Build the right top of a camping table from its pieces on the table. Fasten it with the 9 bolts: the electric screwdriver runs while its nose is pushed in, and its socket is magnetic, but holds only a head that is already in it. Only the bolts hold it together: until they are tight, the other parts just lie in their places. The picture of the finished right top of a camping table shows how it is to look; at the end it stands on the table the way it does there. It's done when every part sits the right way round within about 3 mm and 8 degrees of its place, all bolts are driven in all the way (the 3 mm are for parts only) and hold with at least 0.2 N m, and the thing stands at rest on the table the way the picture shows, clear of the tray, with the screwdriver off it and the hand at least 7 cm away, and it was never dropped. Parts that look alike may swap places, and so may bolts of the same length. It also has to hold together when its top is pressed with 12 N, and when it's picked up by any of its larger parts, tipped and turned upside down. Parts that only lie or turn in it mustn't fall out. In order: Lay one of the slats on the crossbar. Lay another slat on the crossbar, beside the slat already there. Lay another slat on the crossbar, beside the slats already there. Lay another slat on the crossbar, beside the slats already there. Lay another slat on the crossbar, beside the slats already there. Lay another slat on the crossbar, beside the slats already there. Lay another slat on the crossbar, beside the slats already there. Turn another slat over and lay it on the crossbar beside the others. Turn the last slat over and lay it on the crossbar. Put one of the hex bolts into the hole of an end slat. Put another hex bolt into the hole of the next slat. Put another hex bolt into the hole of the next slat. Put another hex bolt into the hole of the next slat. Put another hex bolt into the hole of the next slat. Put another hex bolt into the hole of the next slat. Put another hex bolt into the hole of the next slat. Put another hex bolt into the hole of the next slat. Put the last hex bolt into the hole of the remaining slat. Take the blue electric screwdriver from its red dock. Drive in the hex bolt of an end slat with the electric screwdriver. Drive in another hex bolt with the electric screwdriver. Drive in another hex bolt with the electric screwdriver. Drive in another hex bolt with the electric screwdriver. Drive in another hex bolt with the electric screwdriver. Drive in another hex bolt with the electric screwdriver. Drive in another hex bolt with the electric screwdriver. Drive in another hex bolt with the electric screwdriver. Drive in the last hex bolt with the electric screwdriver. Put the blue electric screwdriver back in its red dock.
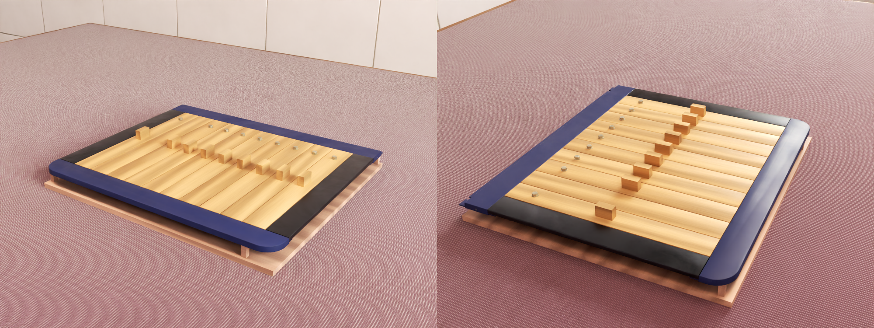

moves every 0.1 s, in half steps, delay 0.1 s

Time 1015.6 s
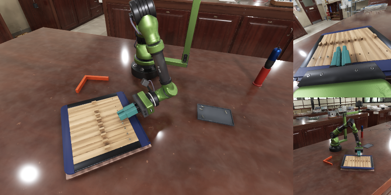C542 R474615354413523457456500590011e497530390

R500498500
R498492499
R500478500e491484512
R500464500
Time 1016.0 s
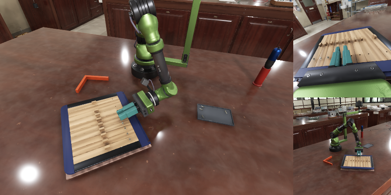C542 R474614353413523457456500590011e497529391

R508448507501506496500
R521432518503514491500
R543436535507526481500
R567464555509540469500e499468532
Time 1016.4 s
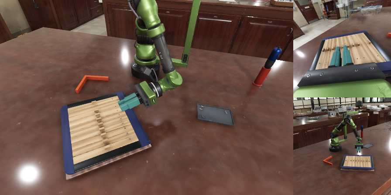C542 R477602356411528463462500592011e495520398

R587490566507550462500
R596502569504554459500
R602506563501556458500
R607508556497556456500e489516483
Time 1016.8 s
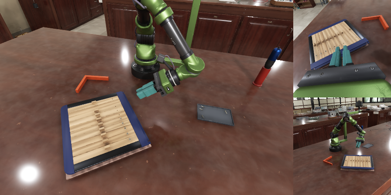C542 R495599370416554496496502600011e496516402

R612508543492556457500
R616510526487558459500
R619510506482558461500e491538467
R620508487478556462500
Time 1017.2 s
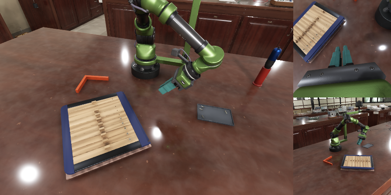C542 R519601377439577521537504593011e494519399

R617506473474556465500
R614508463471558468500e503540469
R610512457468558471500
R606518454465556474500
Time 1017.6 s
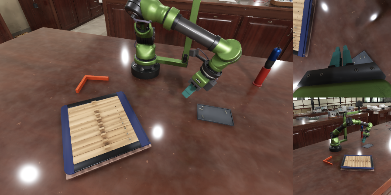C542 R544602371469593522572507569011e494527392

R593532455466550481500e522538476
R573552463473542486500
R548560475482528491500
R519558488491514497500
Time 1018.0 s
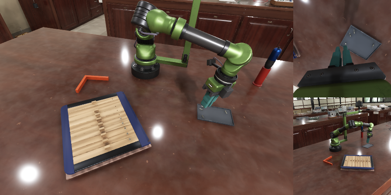C542 R562611363487599508591509539011e499536386

R504542495496504499500
R499520497
hold
hold
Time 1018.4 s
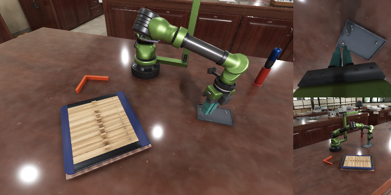C542 R562616362487599507592509538011e500539385

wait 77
R502490501
R504476500
R524472505501504496500
R553480513503508492500e527508495
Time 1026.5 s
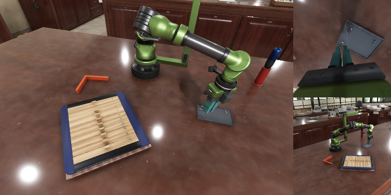C542 R563613362488599507592509537011e500538386

R578492520506510489500
R588504522507510488500
R584512520507512488500
R576516519506510489500
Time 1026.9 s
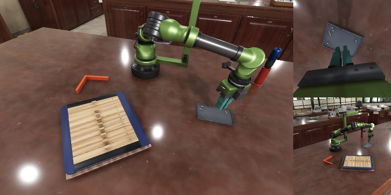C542 R580612366496599512595500531011e508541385

R558518515503508491500e532530493
R537520509
R518514504501502496500
R506506500
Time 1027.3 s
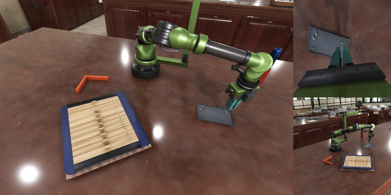C542 R590616369502599514596495526011e516547383

hold
R500500500
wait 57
R499502502
R498510510501500503500
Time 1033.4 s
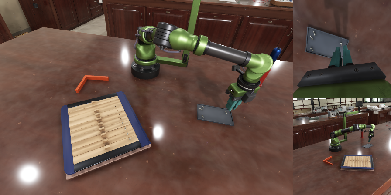C542 R591616369502599514596494526011e516547383

R495520519503500503500
R494526523505500504500
R492528523507502505500
R496526518
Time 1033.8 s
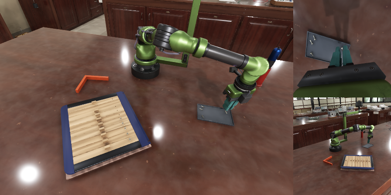C542 R590620373500599517597496525011e516549383

R498524510501500503500
R499518504
R499512502
R500506500
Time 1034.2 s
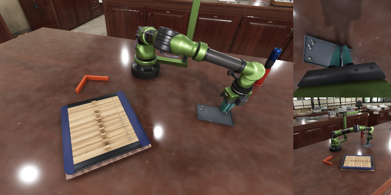C542 R589625375498598518597497525011e517551382

hold
R501502498
R501502498500500500489
hold
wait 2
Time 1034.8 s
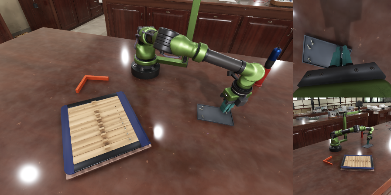C542 R589625375498598519597497525007e517551382

hold
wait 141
R499488502e496500499
R500468500
R491440501502496501500
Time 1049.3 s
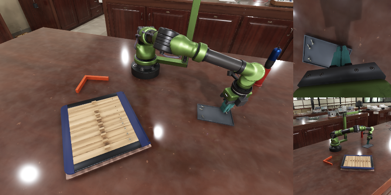C542 R589624375498598518597497525006e516551382

R480418503506492502500
R453420512513482505500
R425436519519470507500e458462510
R403458526524462511500
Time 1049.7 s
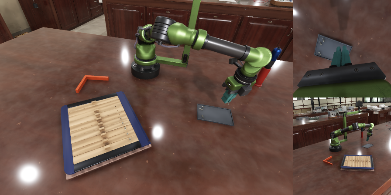C542 R584610376496597522595497531006e513542385

R393474529524458515500
R387486529525456518500e460472511
R383490527525456520500
R382494525522456521500e469470516
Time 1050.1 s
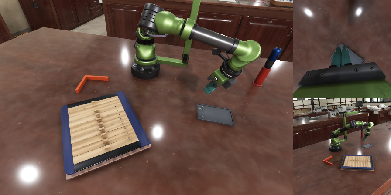C542 R563603381479591534582498557006e503536387

R384494521521456523500
R384494521520456527500
R382494519518454528500e483462528
R382494514516454527500
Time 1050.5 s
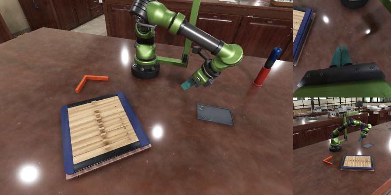C542 R538602386454580537561498579006e497528391

R384494508513452528500
R384496496510452531500e497464531
R385496483509450533500
R388494469507450534500
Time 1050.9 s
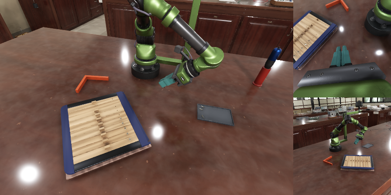C542 R514600388428565524531499595006e495520398

R394494457503450533500
R402494441499450532500e497486514
R407492428497452531500
R413500419495454530500
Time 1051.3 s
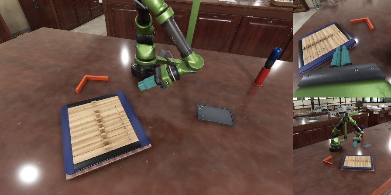C542 R491599379411546497496500600006e495515403

R417512418493454530500
R434534431494460523500e491534467
R454554451494470517500
R476560472497482509500
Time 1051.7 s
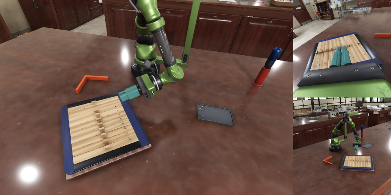C542 R474602363409527468466500594006e494518400

R491552488
R500536496
R503522499
R502512501
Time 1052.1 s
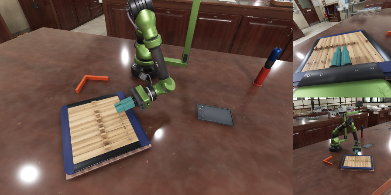C542 R471612360411522460459500591006e495527392

R500508500
hold
hold
hold
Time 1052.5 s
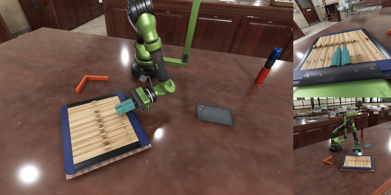C542 R471614360411522460459500591006e495529391

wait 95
R500500500502500501500
R500502500
R500502500502500501500
R500502500
R500504500
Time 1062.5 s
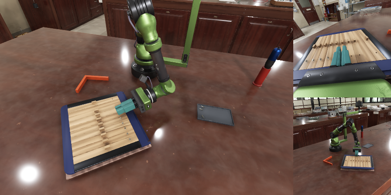C542 R471614360411523460459498591006e495529391

R500506500
hold
R502504501e493506495
R502506501
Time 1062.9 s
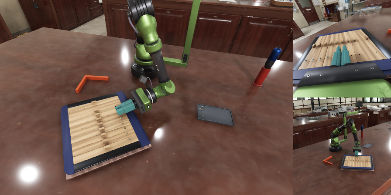C542 R471615360411522460459498591006e495530391

hold
R500508500
hold
hold
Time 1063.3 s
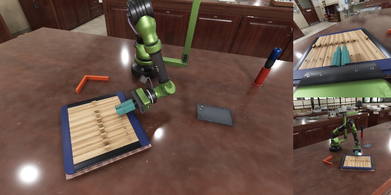C542 R471615360411521461459499591006e495530390

hold
hold
hold
hold
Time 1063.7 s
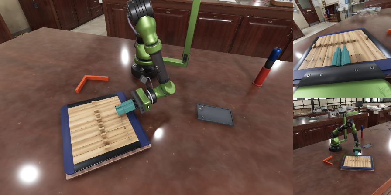C542 R471615360411521461459499591006e495530390

hold
hold
hold
hold
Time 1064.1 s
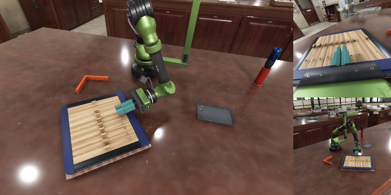C542 R471615360411521461459499591006e495530390

hold
hold
hold
hold
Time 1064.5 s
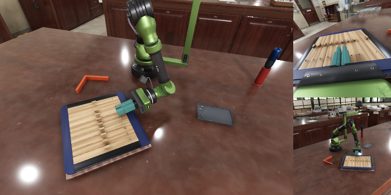C542 R471615360411521461459499591006e495530390

hold
hold
hold
hold
hold
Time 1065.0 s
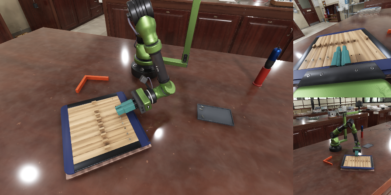C542 R471615360411521461459499591006e495530390

hold
hold
hold
hold
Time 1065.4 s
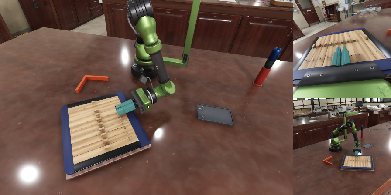C542 R471615360411521461459499591006e495530390

hold
hold
hold
hold
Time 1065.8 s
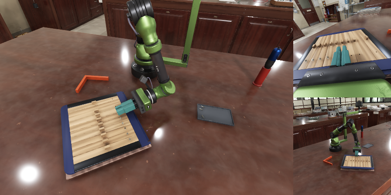C542 R471615360411521461459499591006e495530390

hold
hold
hold
hold
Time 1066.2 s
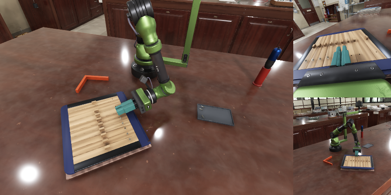C542 R471615360411521461459499591006e495530390

hold
hold
hold
hold
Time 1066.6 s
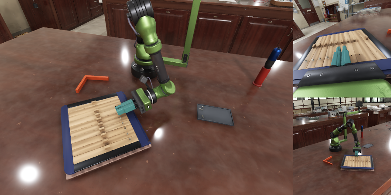C542 R471615360411521461459499591006e495530390

hold
hold
hold
hold
hold
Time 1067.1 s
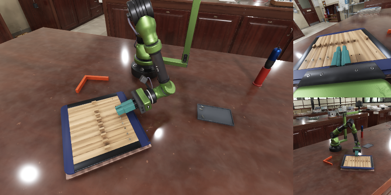C542 R471615360411521461459499591006e495530390

hold
hold
hold
hold
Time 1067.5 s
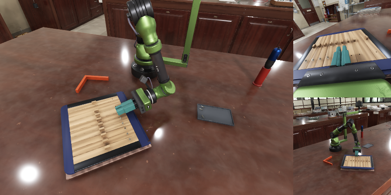C542 R471615360411521461459499591006e495530390

hold
hold
hold
hold
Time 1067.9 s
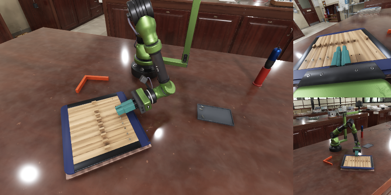C542 R471615360411521461459499591006e495530390

hold
hold
hold
hold
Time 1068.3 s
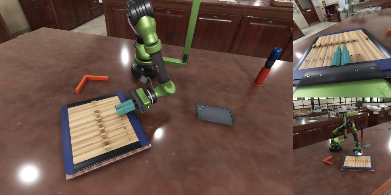C542 R471615360411521461459499591006e495530390

hold
hold
hold
hold
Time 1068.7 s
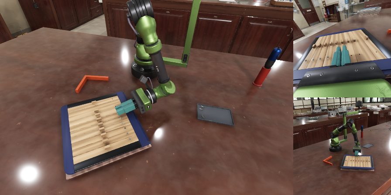C542 R471615360411521461459499591006e495530390

hold
hold
hold
hold
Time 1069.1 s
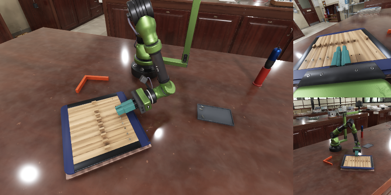C542 R471615360411521461459499591006e495530390

hold
hold
hold
hold
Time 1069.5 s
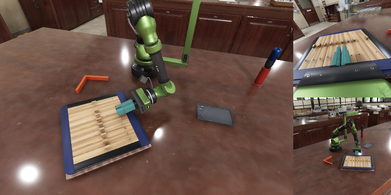C542 R471615360411521461459499591006e495530390

hold
hold
hold
hold
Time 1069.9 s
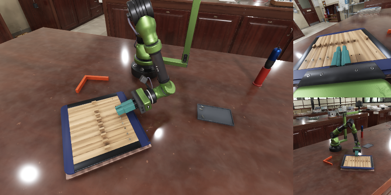C542 R471615360411521461459499591006e495530390

hold
hold
hold
hold
